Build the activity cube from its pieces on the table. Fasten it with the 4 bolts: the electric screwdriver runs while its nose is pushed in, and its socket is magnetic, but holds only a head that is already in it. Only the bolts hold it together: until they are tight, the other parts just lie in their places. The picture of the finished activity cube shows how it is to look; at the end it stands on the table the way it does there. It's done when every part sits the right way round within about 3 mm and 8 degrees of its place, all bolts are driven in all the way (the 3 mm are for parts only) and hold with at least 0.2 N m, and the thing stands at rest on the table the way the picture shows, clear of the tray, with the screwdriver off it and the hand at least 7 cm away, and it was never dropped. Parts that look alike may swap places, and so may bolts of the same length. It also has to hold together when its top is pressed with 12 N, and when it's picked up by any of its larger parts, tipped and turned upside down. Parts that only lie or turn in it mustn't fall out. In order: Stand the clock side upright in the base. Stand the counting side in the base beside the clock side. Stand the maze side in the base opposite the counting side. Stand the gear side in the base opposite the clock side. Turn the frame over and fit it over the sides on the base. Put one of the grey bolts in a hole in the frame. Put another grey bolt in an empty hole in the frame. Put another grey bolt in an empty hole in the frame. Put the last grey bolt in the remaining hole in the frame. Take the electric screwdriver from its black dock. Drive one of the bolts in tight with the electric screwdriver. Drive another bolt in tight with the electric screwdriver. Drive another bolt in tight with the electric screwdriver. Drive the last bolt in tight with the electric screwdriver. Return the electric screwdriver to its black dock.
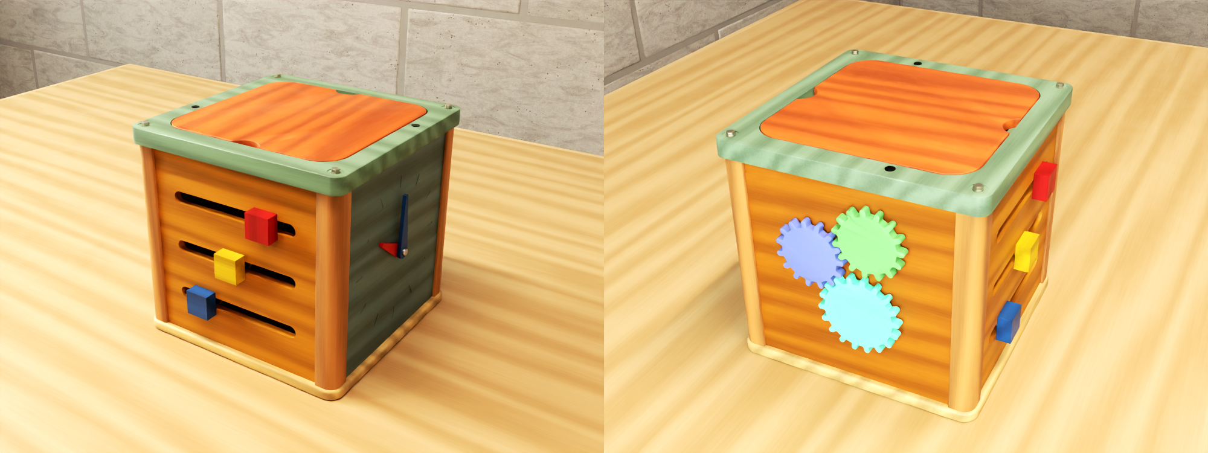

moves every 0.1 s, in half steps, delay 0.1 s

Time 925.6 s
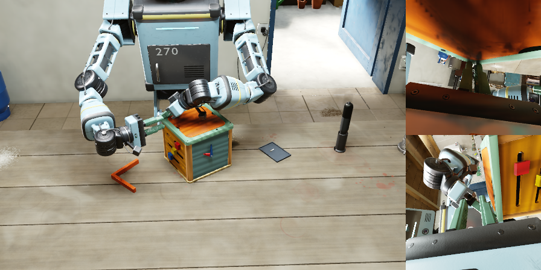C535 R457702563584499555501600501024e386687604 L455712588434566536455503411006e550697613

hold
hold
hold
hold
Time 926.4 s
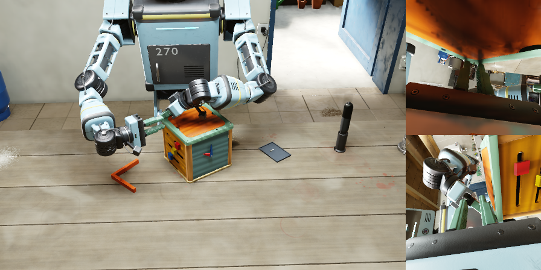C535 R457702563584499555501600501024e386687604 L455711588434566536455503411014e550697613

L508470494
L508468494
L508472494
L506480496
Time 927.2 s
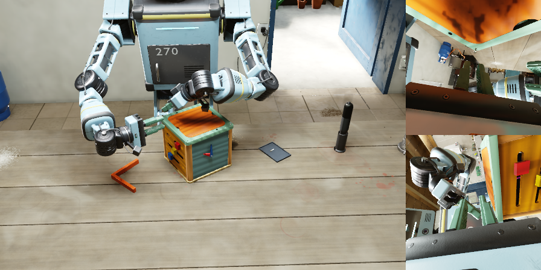C535 R457702563584499555501600501024e386687604 L457703586434566536455503411014e551693611

L500500500
hold
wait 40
L508500500498502498500
L522500501494506496500
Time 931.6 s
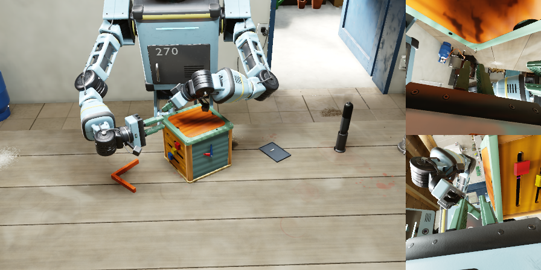C535 R457702563584499555501600501024e386687604 L458702587434566536454503411014e551693611

L542502503488510494500
L564502506484514492500
L584504508480520488500
L598506510476524485500
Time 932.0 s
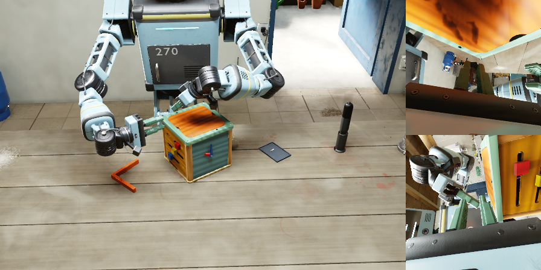C535 R457702563584499555501600501024e386687604 L469703587441573534447497415014e557691611

L606506511476526483500
L610504509478528483500
L608506507478528481500
L604512506480528482500e565456526
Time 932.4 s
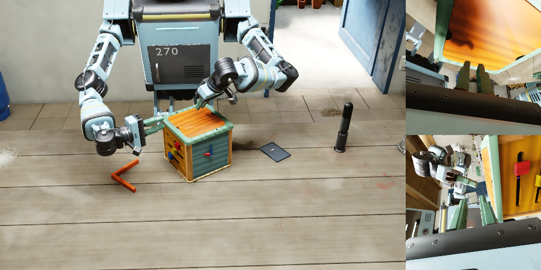C535 R457702563584499555501600501024e386687604 L492704589457585530430490429014e571686616

L606516507482530482500
L608516507482530482500e563458536
L606520511482532482500e563454538
L606518509484532482500
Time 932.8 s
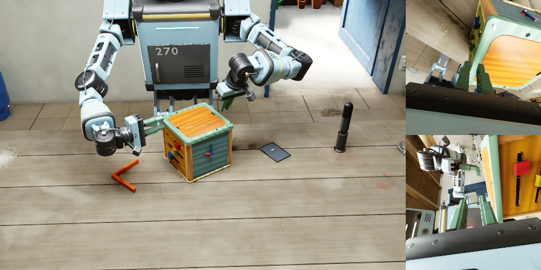C535 R458702563584499555501600501024e386687604 L515707591476594525415492448014e585678623

L606522509486530480500
L604524509488530480500
L596530508492534482500
L586536508498538482500
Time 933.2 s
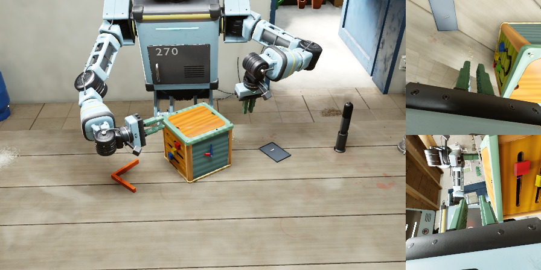C535 R457702563584499555501600501024e386687604 L538713593495598519405501470014e596672633

L568544508504542484500
L552554507512548486500e502504504
L538560505518552488500e492498488
L532562503524554491500
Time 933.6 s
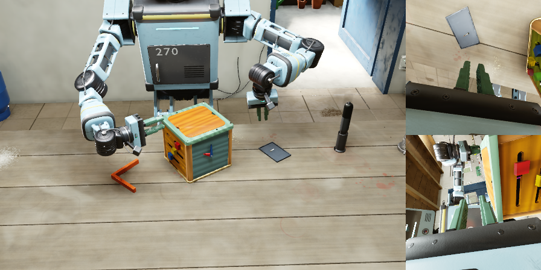C535 R458702563584499555501600501024e386687604 L552723595512597523401512504014e600672638

L530562503528554493500e479502471
L528564505530554495500
L526560501530550497500e475510469
L524564503532546497500e471508465
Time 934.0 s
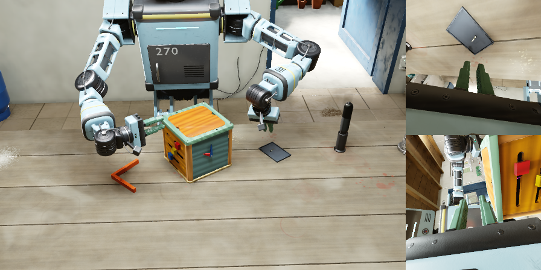C535 R457702563584499555501600501024e386687604 L559737596529589535412511546014e596673632

L520560500526538499500
L514556498518528498500
L510552500512516498500e478518485
L506542500506508500500
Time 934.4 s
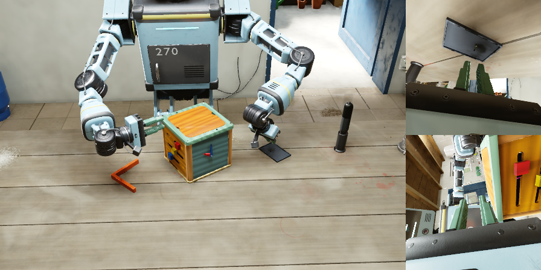C535 R457702563584499555501600501024e386687604 L563750596540581542426501568014e589676626

L502530500
L500522502
L500510500
L500504500
